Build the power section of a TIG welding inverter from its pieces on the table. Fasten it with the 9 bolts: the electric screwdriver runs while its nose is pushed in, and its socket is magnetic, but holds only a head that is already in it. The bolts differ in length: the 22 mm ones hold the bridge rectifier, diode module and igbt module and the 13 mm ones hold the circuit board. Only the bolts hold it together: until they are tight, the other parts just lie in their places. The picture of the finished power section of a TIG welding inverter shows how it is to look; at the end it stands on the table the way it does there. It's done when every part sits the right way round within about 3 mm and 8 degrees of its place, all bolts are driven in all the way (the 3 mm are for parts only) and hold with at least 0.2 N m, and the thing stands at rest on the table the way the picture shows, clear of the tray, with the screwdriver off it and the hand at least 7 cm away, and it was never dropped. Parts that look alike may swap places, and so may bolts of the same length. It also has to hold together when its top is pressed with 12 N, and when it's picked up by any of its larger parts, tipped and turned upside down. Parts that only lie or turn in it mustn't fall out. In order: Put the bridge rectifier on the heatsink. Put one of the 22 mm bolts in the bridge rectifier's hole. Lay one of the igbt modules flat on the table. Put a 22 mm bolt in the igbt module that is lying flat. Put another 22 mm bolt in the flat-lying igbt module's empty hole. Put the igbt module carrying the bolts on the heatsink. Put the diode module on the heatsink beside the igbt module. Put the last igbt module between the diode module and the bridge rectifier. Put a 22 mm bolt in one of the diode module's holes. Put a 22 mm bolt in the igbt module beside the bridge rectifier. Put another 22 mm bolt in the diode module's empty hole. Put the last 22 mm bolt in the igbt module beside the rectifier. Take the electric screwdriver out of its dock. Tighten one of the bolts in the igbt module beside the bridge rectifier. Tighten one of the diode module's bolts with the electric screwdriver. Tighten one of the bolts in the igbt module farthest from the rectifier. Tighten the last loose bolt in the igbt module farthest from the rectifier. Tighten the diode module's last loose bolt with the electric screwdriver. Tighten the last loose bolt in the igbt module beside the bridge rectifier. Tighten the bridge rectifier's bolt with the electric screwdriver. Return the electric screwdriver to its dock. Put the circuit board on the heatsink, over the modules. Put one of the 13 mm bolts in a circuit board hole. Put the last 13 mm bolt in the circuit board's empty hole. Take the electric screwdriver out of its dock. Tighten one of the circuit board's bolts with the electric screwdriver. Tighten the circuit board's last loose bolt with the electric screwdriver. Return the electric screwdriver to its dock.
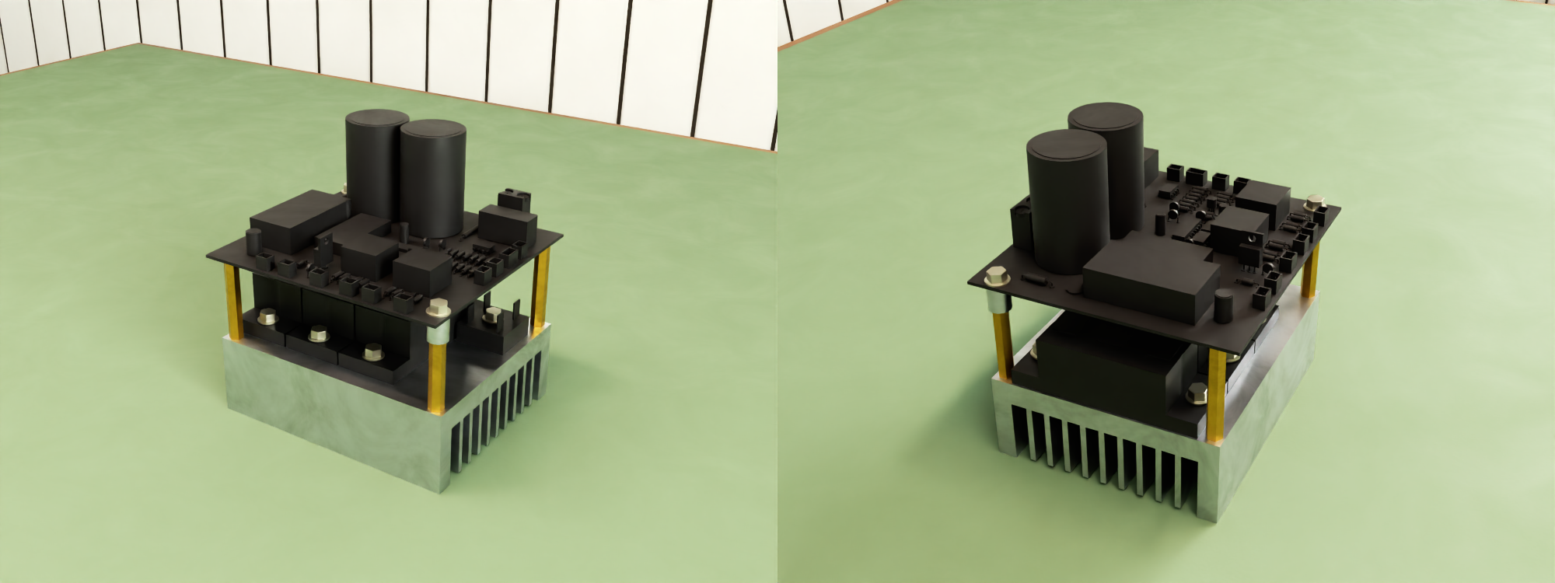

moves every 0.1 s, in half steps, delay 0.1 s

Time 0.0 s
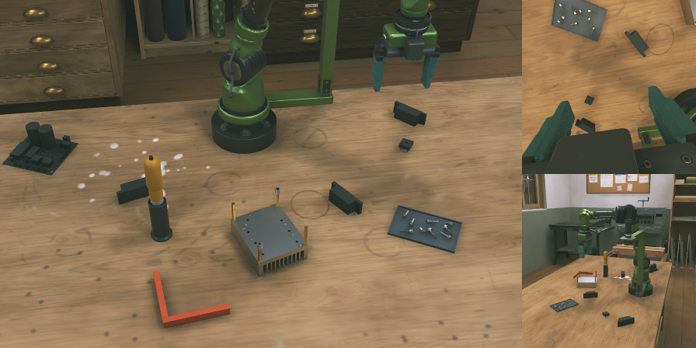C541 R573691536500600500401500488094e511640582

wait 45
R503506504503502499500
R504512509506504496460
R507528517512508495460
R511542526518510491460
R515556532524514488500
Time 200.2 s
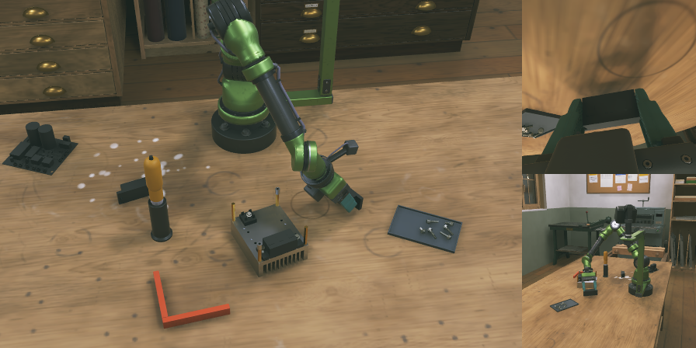C541 R547761526541585534439497579064e486656544

R497484489493510530500
R495488488493512532500
R494492490491514531500
R494494490489514530500
R496492487489518530500
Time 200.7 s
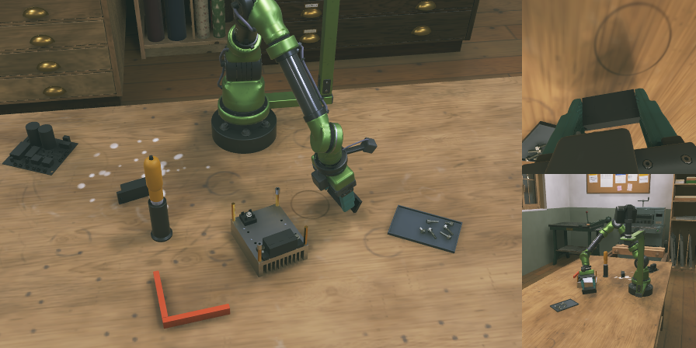C541 R545758524519595524451487586064e497650552

R497492485488522528500
R497494485488524523500
R497496485490524520500
R498496486491528518500
R498496486493530519500
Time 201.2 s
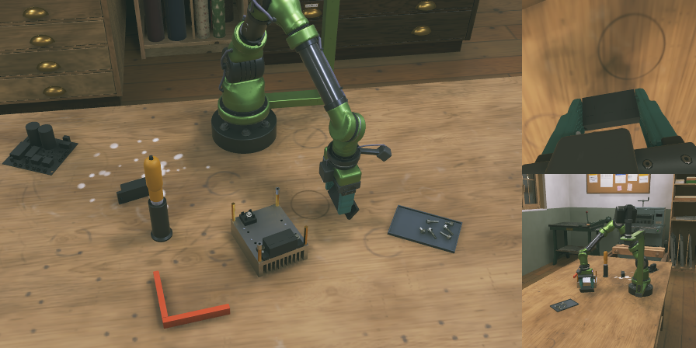C541 R544756520500599513473488596064e506648557

R498496486497532519500
R498498486499530520500
R497500489501528521500
R496500491503524524500
R496500491506522528500
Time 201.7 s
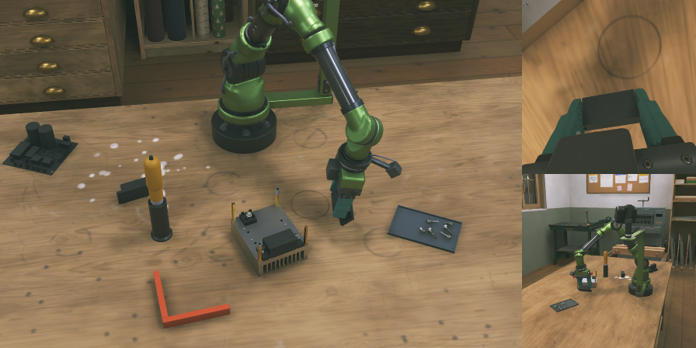C541 R543756516482597514506487599064e515652556

R495500493505520530500
R492502494504516531500
R492502494505514534500
R494502495505512534500
R495502497503510533500e538544479
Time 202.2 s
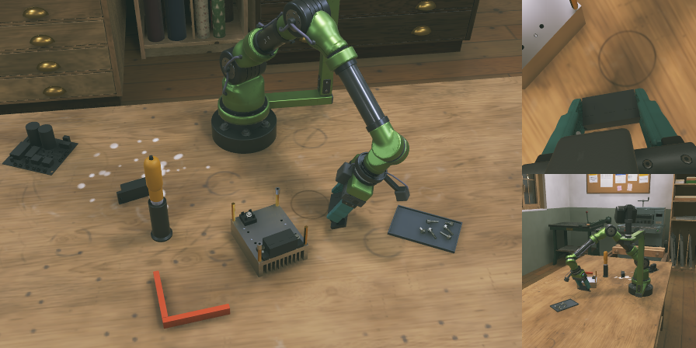C541 R542756514459588522524487596064e524659552

R492502498502510535500
R493502496504508536500
R493502496504506536500
R495502497502506535500
R496504498501506532500
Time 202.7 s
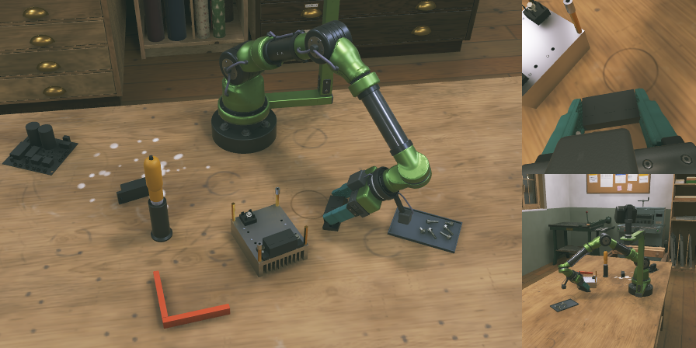C541 R540756513434570528534494594064e535672548

R496510498501504525500
R496516498501502516500
R498520499502500510500
R500522500502500505500
R500518500
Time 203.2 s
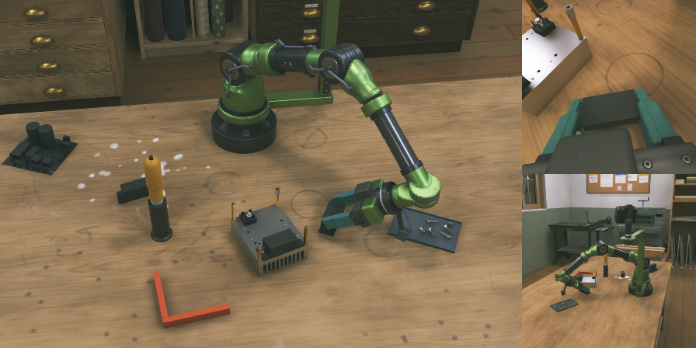C541 R539760513423557531537500593064e543684546

R500512500
R501508498
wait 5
R500502500500500500514
R500502500500500500511
hold
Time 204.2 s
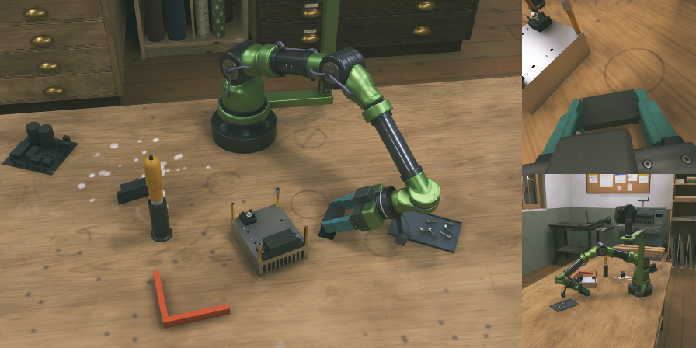C541 R540763513423556531538500593064e544687546

hold
hold
hold
R500498500
R505492498
R512486495
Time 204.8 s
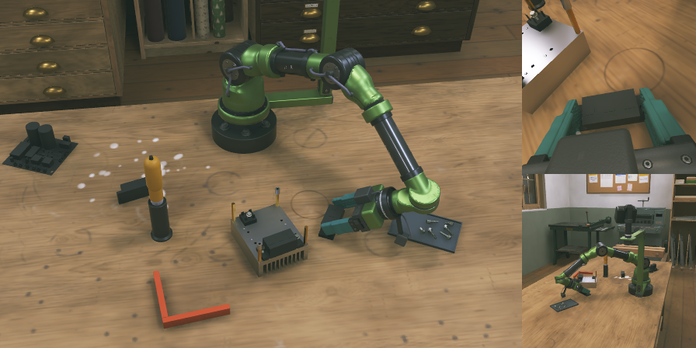C541 R540763513423556531538500593075e544687545

R520480492
R522476491
R520480492
R514486494
hold
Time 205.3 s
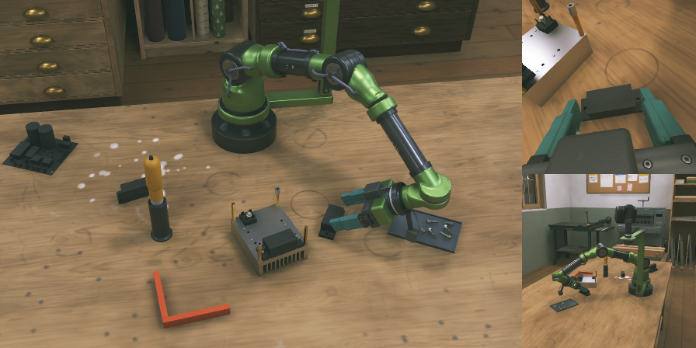C541 R544758511423556531538500593075e545688546

hold
R500500500
hold
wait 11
R500500500498500499500
R500498500497500496500
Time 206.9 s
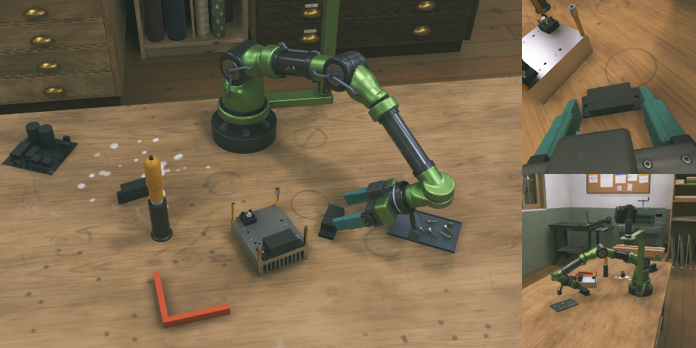C541 R545757511423556531538500593075e546689546

R498498499496500491504
R500498500494500481500
R502498501490500475500
R503498499489500469500
R503496499486500466500
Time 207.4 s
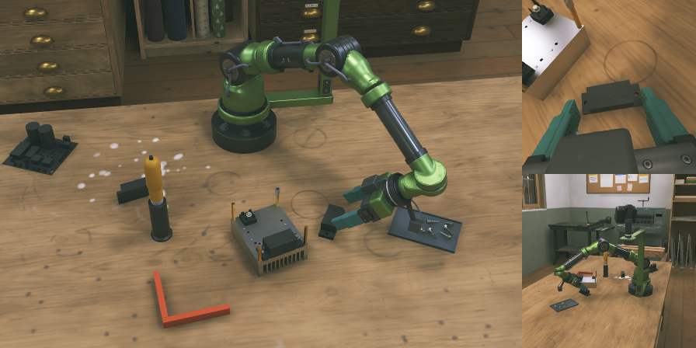C541 R545756511433569527538500593079e541680547

R503494499484500465500
R503494499486500466500
R502494496486500466500
R501494498486500466500e444446516
R502494501487500464500
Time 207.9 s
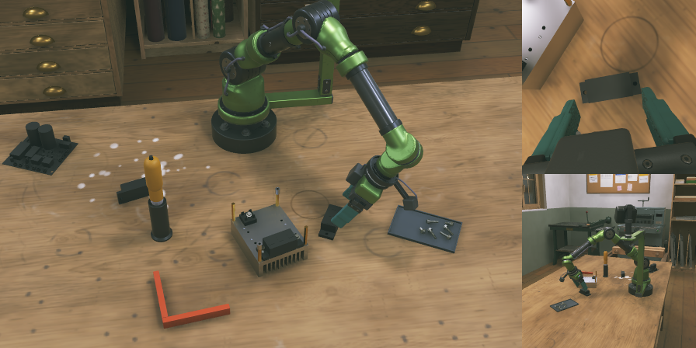C541 R546755510459590516538500593079e529663551

R500494500486500466500
R492494503486500466500
R483496507487500469500
R480502508489500474500
R481506506491500478500
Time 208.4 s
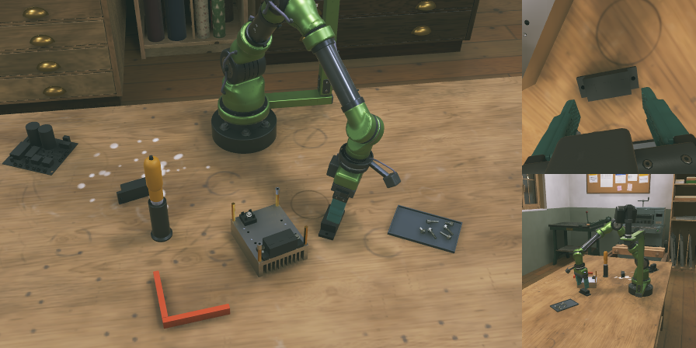C541 R543754511489599505538500592079e514650558

R487506504495498484500
R494506504496498491500
R497504501497500496500
hold
hold
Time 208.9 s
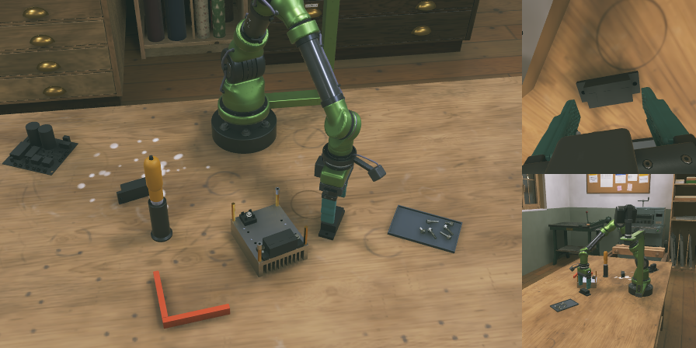C541 R541755512499600500537500593079e508647561

hold
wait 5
R500506500
R500514500
R502526501
R502534501
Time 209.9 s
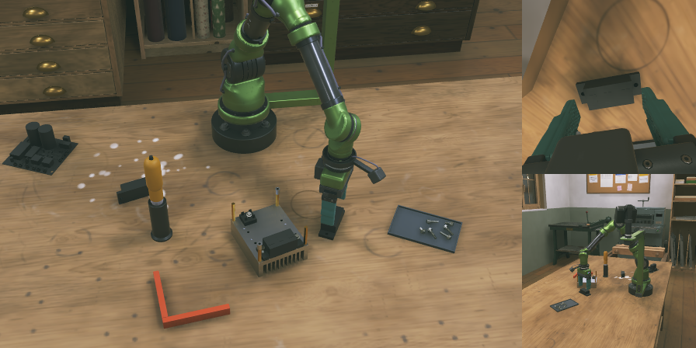C541 R541757512499600500537500593079e509647560

R500534500501500498500
R499530497
R499522497
R500512500
hold
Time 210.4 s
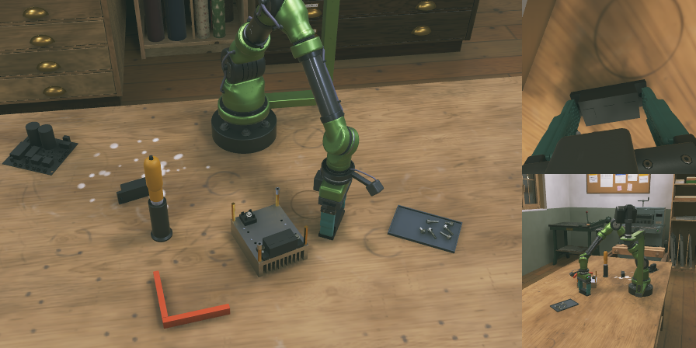C541 R541765512500600501537499593079e511651556

hold
hold
R500500500500500500472
hold
hold
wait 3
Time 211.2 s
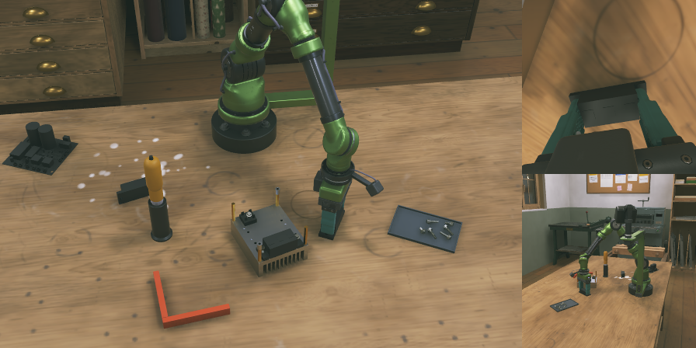C541 R541765512500600501537499593064e511651555

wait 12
R500496500
R500488500
R495472497500502500500
R488458494500506500500
R477444488500514500500
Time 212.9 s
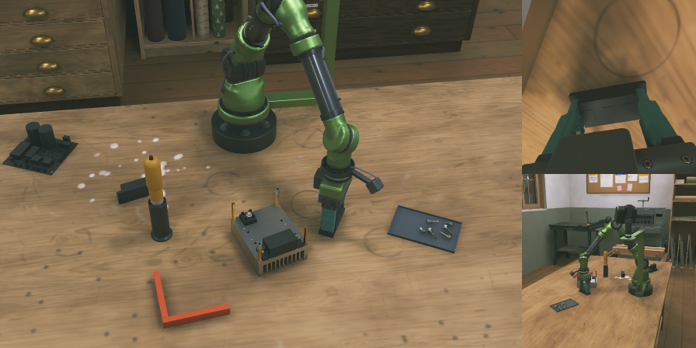C541 R541763512500600501538499593064e510650557

R467436485500520500500
R456436480500526500500
R447440473499532502500
R444448469499534502500
R441458470502536501500
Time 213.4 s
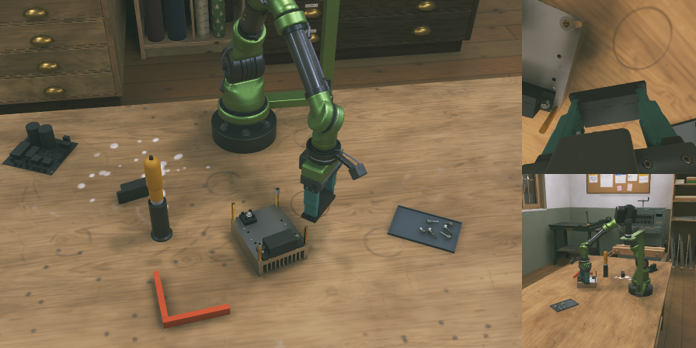C541 R531746507500600500556500583064e504644565

R443468471500536500500
R443478471500534500500
R443490471500534500500
R443504471500534500500
R454520472499530502500
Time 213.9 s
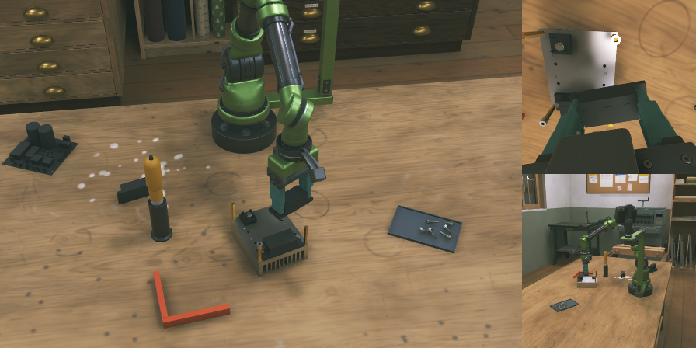C541 R515739499500600500580500560064e500643565

R463536476499524502500
R477546484500514500500
R488546489498506499500e495516470
R495536493
R499524497500502500500
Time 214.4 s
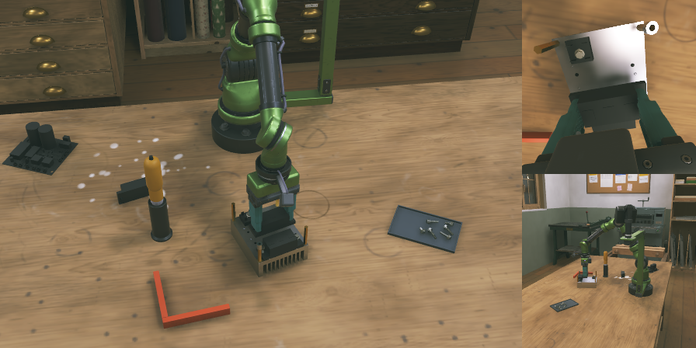C541 R507748493500600500590500544064e499647557

R502512501
hold
R500500500
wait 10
R502504496
R504510493
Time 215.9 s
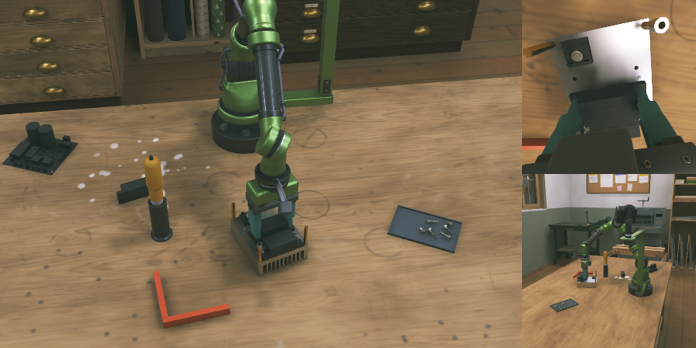C541 R507752493500600500590500543064e499648555

R505510496
R501508498
R500506500
R500506500
R500504500
